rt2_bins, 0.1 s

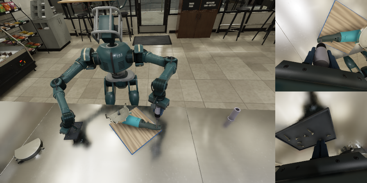R 542 -347 780, -7 -42 -91, 98 -19 0, 2. L 563 304 989, 0 0 -100, -66 -75 0, 38. Base. Camera 1075 203 1618, -75 -2 -67, 2 100 -6

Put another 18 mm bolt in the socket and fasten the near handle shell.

0 127 129 135 130 128 128 247 128 128 126 128 128 128 255 128 128 128
